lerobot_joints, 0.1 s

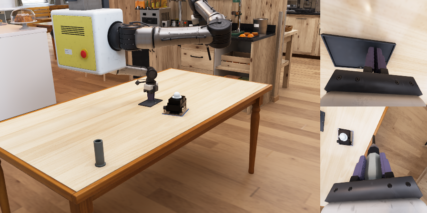R joints 90 64 -68 116 80 -94 -165, 507 -330 489, 42 0 -91, 52 -82 24, 30. L joints 49 12 -67 56 48 -79 -48, 586 109 22, 0 5 -100, 100 3 0, 5. Torso joints 421. Base. Camera -1072 -1215 733, 75 57 -34, 59 -80 -3
{"right_j1.pos": 90.0, "right_j2.pos": 64.2, "right_j3.pos": -68.0, "right_j4.pos": 116.3, "right_j5.pos": 80.2, "right_j6.pos": -94.1, "right_j7.pos": -165.3, "right_grip.pos": 32, "left_j1.pos": 49.1, "left_j2.pos": 11.9, "left_j3.pos": -66.8, "left_j4.pos": 55.7, "left_j5.pos": 47.8, "left_j6.pos": -79.1, "left_j7.pos": -47.9, "left_grip.pos": 5, "t1.pos": 421.2, "forward.pos": 0.0, "left.pos": 0.0, "turn_left.pos": 0.0}

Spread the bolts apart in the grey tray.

{"right_j1.pos": 90.1, "right_j2.pos": 64.2, "right_j3.pos": -67.9, "right_j4.pos": 116.4, "right_j5.pos": 80.2, "right_j6.pos": -94.1, "right_j7.pos": -165.2, "right_grip.pos": 0, "left_j1.pos": 47.4, "left_j2.pos": 13.9, "left_j3.pos": -67.8, "left_j4.pos": 61.2, "left_j5.pos": 47.1, "left_j6.pos": -80.4, "left_j7.pos": -45.3, "left_grip.pos": 7, "t1.pos": 421.0, "forward.pos": 0.0, "left.pos": 0.0, "turn_left.pos": 0.0}
